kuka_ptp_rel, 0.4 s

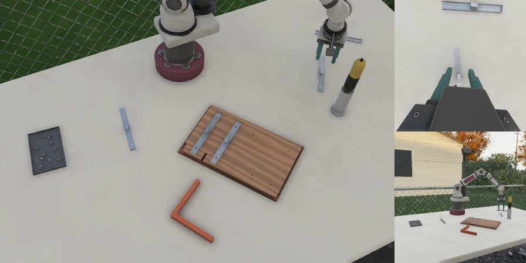R joints -57 48 86 5 48 -103, 228 436 56, -12 19 -97, 72 69 5, 40. Camera 942 -368 1071, -51 23 -83, 42 91 0

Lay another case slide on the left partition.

PTP_REL {A1 -7.72, A2 9.26, A3 -17.76, A4 -0.87, A5 9.32, A6 3.59}
